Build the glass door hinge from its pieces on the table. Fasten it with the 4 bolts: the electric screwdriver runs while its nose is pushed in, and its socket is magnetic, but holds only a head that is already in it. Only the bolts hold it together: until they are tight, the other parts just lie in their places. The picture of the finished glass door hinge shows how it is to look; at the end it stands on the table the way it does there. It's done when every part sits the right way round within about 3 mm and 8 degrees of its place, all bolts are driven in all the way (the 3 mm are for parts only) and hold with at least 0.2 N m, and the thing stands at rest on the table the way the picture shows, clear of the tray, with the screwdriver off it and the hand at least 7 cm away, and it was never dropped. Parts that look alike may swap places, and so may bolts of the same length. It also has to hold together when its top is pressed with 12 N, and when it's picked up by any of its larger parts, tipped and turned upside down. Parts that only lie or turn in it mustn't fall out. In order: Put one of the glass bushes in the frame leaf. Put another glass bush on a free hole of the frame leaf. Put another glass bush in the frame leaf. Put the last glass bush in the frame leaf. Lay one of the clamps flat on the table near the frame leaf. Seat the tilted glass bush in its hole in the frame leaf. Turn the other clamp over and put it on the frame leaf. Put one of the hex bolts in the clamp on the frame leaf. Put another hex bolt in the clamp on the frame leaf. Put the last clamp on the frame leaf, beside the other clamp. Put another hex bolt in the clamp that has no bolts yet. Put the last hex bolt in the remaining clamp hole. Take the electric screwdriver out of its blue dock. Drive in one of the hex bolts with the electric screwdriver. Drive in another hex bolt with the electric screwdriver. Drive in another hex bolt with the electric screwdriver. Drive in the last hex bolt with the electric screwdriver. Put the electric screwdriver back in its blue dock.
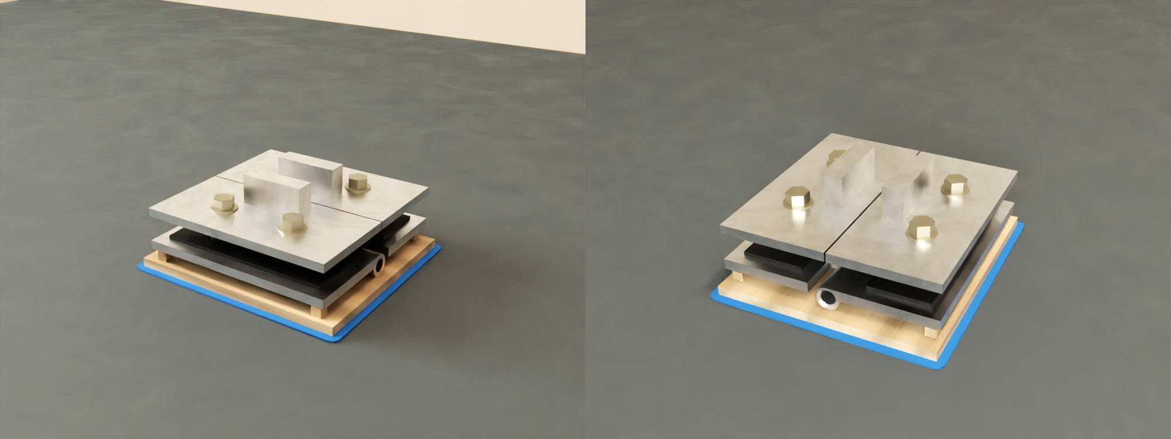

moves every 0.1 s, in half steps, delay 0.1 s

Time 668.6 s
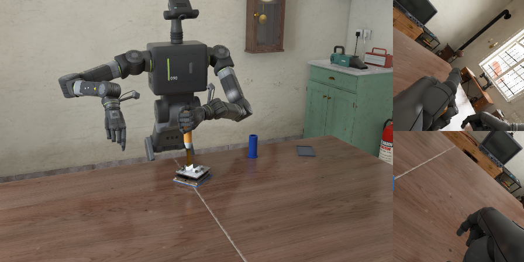C519 R427631585502600500533499406030t516516624i515578625m506544574r490540566l478539559e360586661 L476604595400503491491498600000t554400578i522465571m505469566r489467570l470450578e554628691

hold
hold
Lr500499496
hold
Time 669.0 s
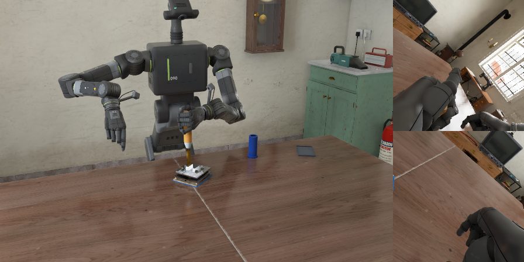C519 R427631585502600500533499406030t516516624i515578625m506544574r490540566l478539559e360586661 L476604595400503492491498600000t554400578i522465571m505469565r489467569l470450578e547632693

hold
hold
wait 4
L502504501e506498501
L502502501e513494497
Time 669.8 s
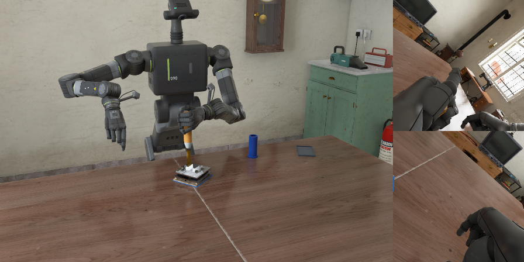C519 R427631585502600500533499406030t516516624i515578625m506544574r490540566l478539559e360586661 L476604595400503492491498600000t554400578i522465571m505469565r489467569l470450578e547631693

L504498502e515492496
L504492502e515492496
L504484502e517488493
L501478503e518484491
